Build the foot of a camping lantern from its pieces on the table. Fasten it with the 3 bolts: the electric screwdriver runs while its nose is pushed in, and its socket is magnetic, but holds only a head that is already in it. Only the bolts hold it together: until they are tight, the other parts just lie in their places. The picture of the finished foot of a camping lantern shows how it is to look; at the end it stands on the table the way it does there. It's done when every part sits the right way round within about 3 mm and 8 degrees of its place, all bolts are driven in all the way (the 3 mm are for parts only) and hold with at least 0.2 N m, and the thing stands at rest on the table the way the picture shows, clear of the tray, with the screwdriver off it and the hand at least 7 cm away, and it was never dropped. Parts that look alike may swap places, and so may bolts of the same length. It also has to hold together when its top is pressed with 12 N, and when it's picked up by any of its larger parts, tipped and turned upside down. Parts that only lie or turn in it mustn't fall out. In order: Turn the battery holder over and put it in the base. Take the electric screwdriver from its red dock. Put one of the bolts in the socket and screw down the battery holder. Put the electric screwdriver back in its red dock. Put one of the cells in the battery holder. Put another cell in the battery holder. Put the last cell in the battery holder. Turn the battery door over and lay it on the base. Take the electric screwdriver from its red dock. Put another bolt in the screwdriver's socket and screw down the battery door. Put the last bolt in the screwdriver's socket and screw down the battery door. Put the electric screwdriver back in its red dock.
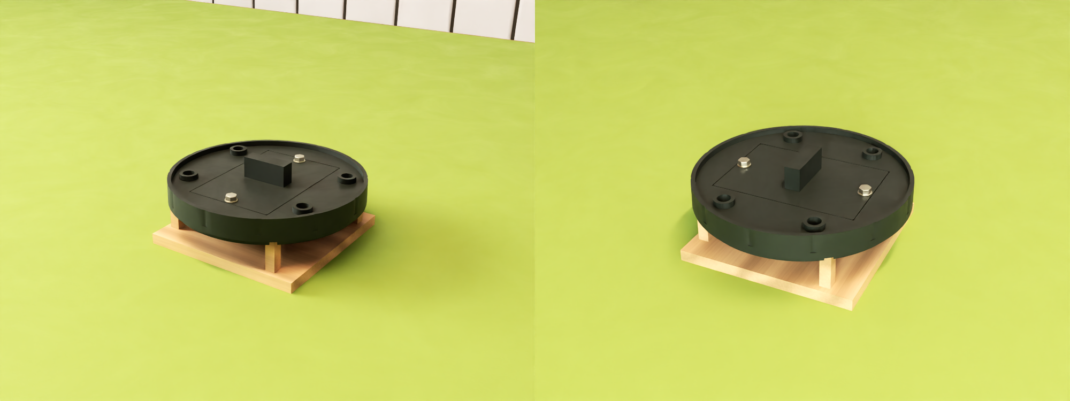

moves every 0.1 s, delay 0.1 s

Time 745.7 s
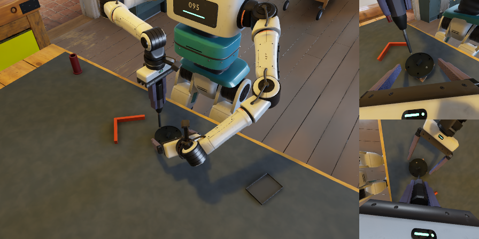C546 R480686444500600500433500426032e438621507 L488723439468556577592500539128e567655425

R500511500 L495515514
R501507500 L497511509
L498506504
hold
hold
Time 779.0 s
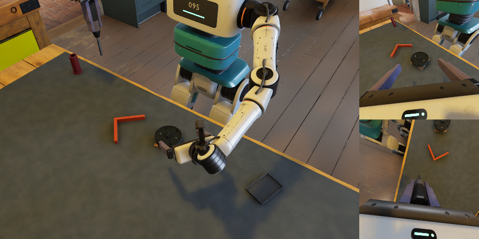C546 R414643511501600499458499409032e407605583 L499697414468556576592501539128e563642423

R465520534500495501500
R466519532500496501500e503518531
R467517531500496500500
R467518531501496500500
R467521532501496501500
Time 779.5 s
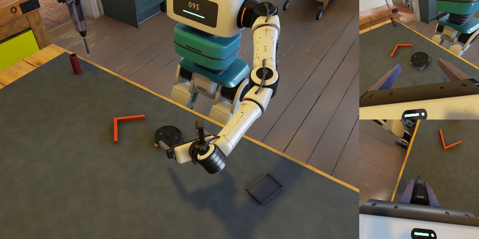C546 R395654530502600498467499406032e408616600 L499697414468556576592501539128e563642423

R467522533500496501500
R468522533500496500500
R468521532501496500500
R469520531501496501500
R471518529500496501500
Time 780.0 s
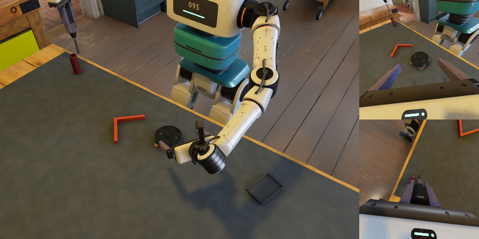C546 R377667548502600499474500403032e413624610 L499697414468556576592501539128e563642423

R475515525500496501500
R483510516
R490505509
hold
hold
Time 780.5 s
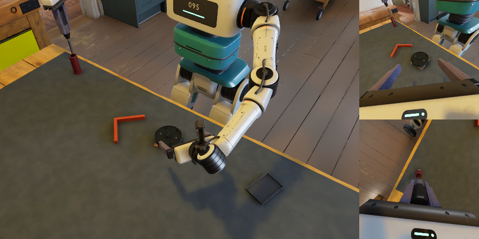C546 R367674558501600499478500402032e414626613 L499697414468556576592501539128e563642423

R500498499500499500500
hold
hold
hold
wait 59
R500502500
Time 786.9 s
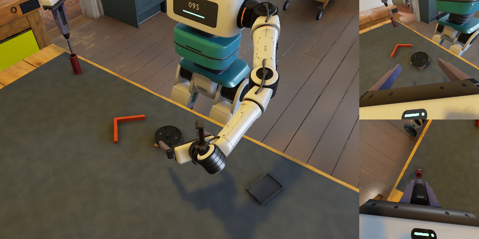C546 R367674558501600499479500402032e414626613 L499697414468556576592501539128e563642423

R500506500
R499512500
R499517501
R500523501
R501529501
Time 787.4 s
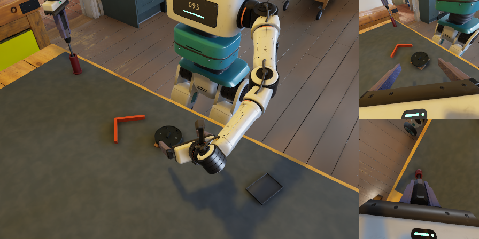C546 R367682558501600499479500402032e415627614 L499697414468556576592501539128e563642423

R501531500
R501530499
R501524499
R500517500
R499510500
